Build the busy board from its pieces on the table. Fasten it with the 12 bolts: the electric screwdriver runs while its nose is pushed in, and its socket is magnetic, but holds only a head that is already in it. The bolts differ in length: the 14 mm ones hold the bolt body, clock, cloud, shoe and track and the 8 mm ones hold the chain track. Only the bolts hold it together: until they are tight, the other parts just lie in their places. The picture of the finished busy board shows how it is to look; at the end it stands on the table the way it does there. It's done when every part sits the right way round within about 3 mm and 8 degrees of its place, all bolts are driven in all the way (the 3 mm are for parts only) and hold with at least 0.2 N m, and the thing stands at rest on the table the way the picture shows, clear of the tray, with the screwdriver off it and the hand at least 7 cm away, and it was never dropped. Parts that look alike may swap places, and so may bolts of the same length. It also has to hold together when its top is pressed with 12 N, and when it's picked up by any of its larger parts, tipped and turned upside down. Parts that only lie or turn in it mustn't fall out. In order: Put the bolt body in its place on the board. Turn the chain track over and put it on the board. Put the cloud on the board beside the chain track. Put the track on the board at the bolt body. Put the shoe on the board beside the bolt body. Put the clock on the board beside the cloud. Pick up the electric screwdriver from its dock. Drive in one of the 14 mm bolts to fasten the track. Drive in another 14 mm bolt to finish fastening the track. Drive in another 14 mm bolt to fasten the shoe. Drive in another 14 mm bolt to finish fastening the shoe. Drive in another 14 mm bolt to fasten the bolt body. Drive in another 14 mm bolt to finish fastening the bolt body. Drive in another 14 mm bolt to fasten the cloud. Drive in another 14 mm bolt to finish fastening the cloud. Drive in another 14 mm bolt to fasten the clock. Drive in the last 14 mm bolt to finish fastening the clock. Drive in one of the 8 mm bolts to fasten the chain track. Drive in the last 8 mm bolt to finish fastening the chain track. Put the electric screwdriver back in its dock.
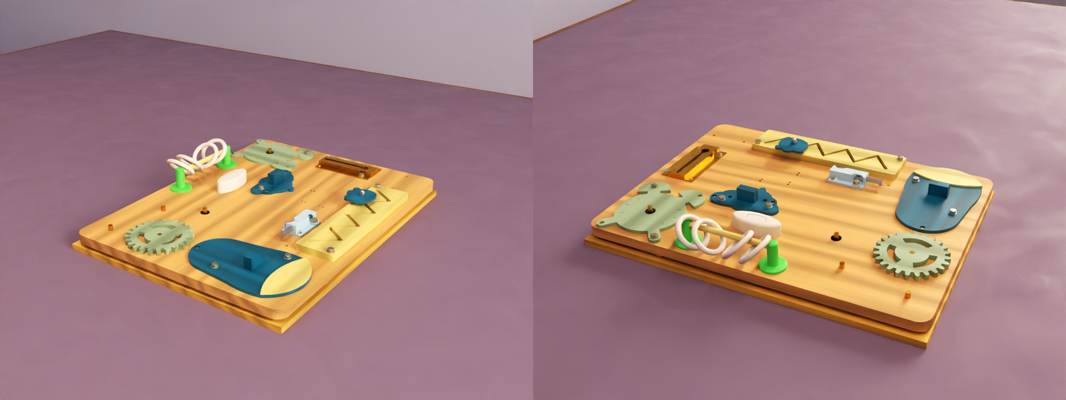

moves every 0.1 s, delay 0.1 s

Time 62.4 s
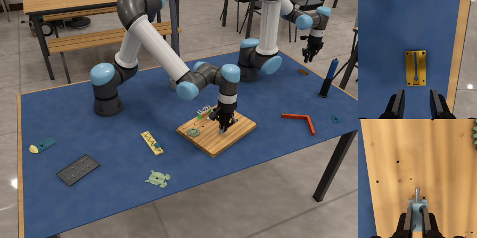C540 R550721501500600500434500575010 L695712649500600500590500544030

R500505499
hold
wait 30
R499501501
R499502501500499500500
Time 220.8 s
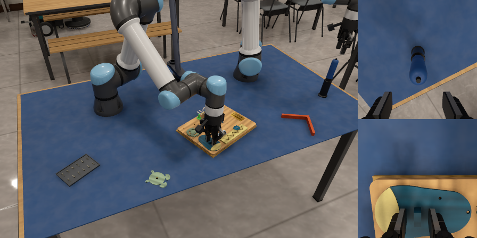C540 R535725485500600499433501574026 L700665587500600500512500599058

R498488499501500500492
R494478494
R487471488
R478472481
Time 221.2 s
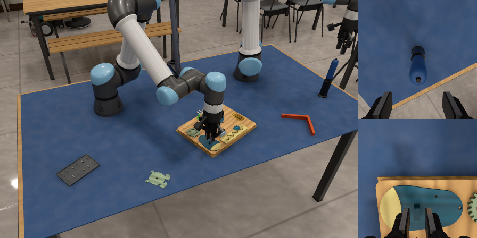C540 R532718483500600499433500574018 L700665587500600500512500599058

R469479475500501500500
R464487470
R461491467
R460493466
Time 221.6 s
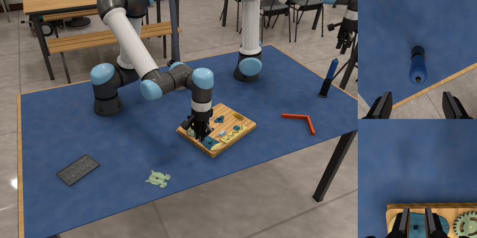C540 R518710472500600499434501575018 L700665587500600500512500599058

R460493464
R459495465500501501500
R459498467
R459501468
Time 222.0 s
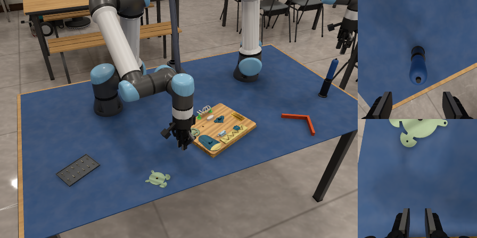C540 R498708456500600500434500576018 L700665587500600500512500599058

R459502467
R462503469499501500500
R465506472
R475508480
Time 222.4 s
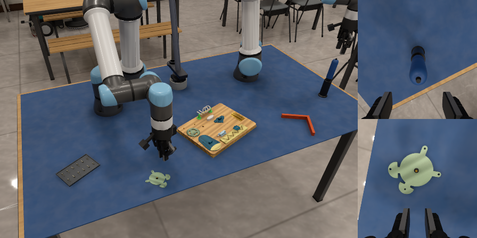C540 R482709444501600499435501576018 L700665587500600500512500599058

R487510488
R496507494500500501500
hold
R500500500
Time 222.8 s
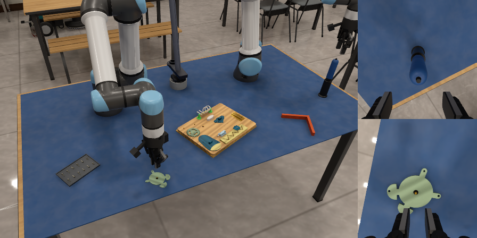C540 R477712439500600500435500576018 L700665587500600500512500599058

hold
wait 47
R501503500
R502509499
R502518499500501500500
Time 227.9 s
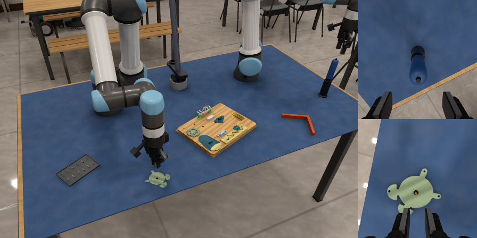C540 R477712439500600500435500576018 L700665587500600500512500599058

R502527500
R502530500
R501528499
R500520499499501500500
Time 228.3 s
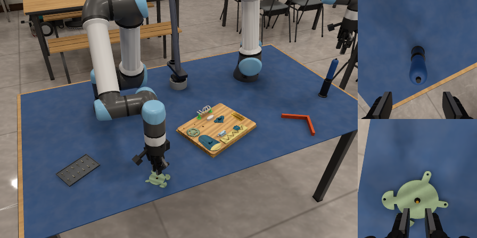C540 R478723439500600500436500577018 L700665587500600500512500599058

R499514500
R500508500
R501505500
R501503500
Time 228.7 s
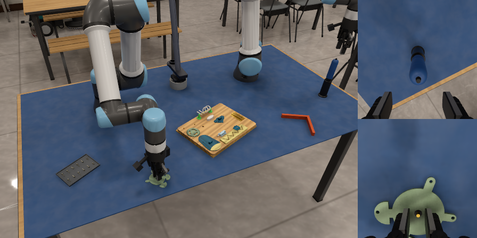C540 R478730439500600499437500577018 L700665587500600500512500599058

hold
R501502500500500500491
R501502500500500500491
R500502500500500500492
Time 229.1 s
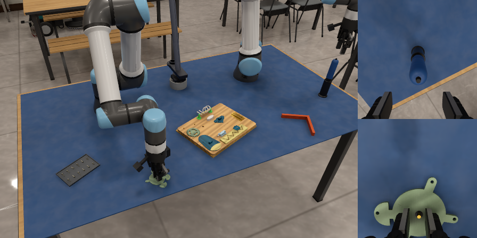C540 R478730439500600499437500577016 L700665587500600500512500599058

R500502500500500500492
R500500500
hold
hold
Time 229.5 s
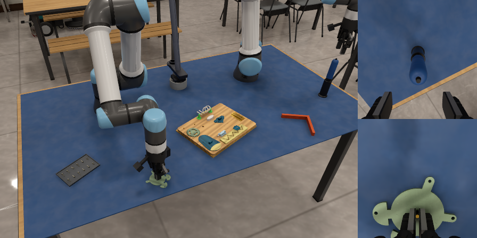C540 R478730439499600499437500577003 L700665587500600500512500599058

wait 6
R499501500
R498502500
hold
hold
R498502501
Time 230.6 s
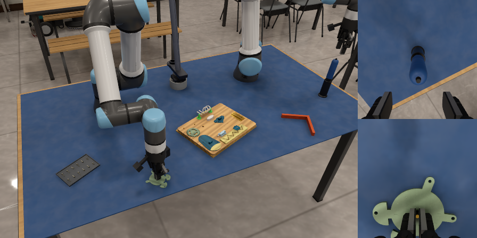C540 R478730439500600499437501577003 L700665587500600500512500599058

hold
hold
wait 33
R499497500
R499490500
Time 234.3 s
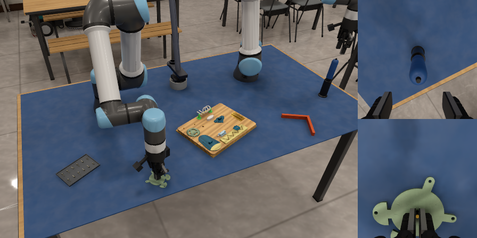C540 R478730439500600499437501577003 L700665587500600500512500599058

R506481504
R517475512501501500500
R527475521501503500500
R534481528500504500500
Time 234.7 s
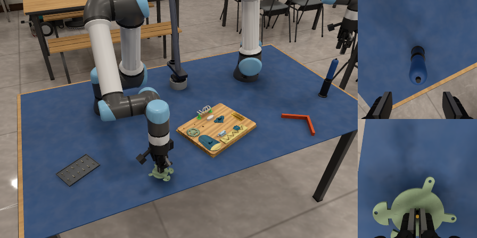C540 R483721442500600499438500578003 L700665587500600500512500599058

R538485532500505500500
R540486534501505500500
R538489535501505500500
R535491538501506500500
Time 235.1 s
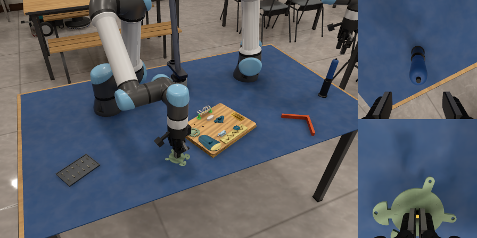C540 R500715456499600499444500583003 L700665587500600500512500599058

R532493540500506499500
R532495541500505499500
R531496542501505500500
R530495542501505500500
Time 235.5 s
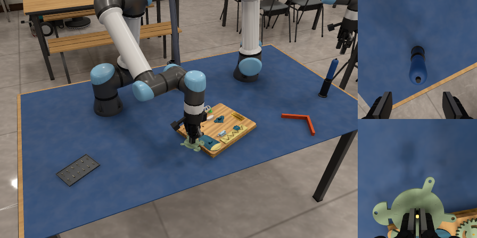C540 R516712476499600499452500588003 L700665587500600500512500599058

R530494543501505499500
R528495543501505499500
R526497543500505499500
R526499543500505500500
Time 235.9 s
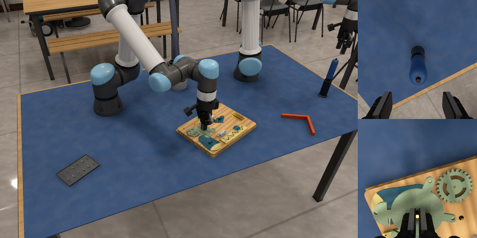C540 R528710493500600500458500591003 L700665587500600500512500599058

R524500543501505500500
R522500544501505500500
R521499543500505499500
R522500543501505499500
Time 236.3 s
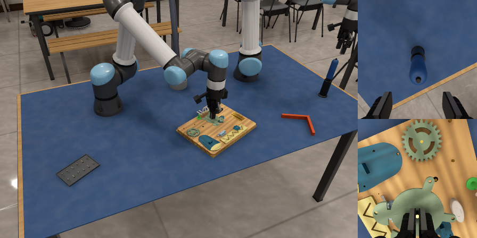C540 R538709512499600499465500594003 L700665587500600500512500599058

R522501545501506499500
R520503548501506500500
R517506549500505500500
R513511548500505500500
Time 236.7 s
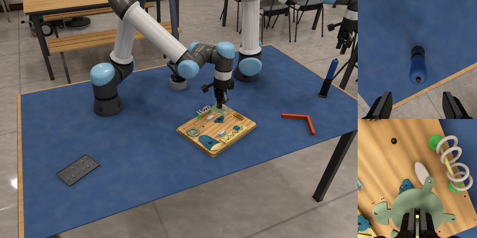C540 R548710532500600500473500596003 L700665587500600500512500599058

R510517541501504499500
R507523530501503499500
R504523518
R501518506
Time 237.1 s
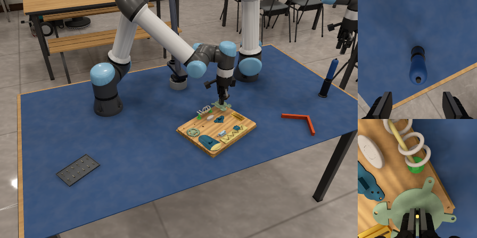C540 R552718548499600500479500598003 L700665587500600500512500599058

R501512500
R501508499
R501504500
hold
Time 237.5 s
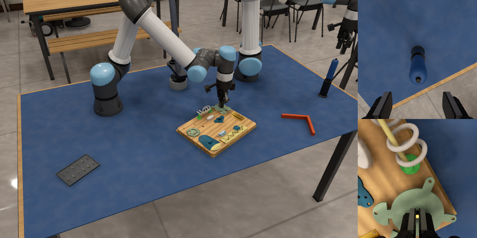C540 R553723549500600500479500598003 L700665587500600500512500599058

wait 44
R500501500500501500500
R501503500500502500500
R501504500
R500505500
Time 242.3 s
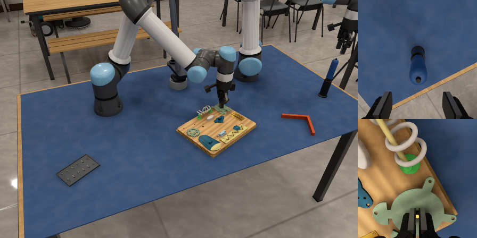C540 R553724549500600500480500598003 L700665587500600500512500599058

R500505500
R500505500
hold
hold
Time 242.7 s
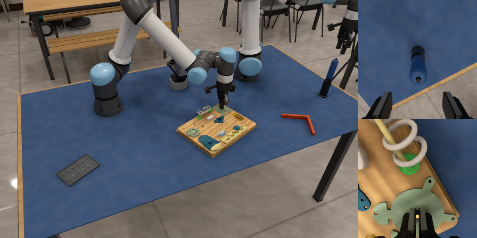C540 R553725549500600500481500598003 L700665587500600500512500599058

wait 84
R499502500
R500501500
R500500500
hold
R500500500500500500514
R500500500500500500512
hold
hold
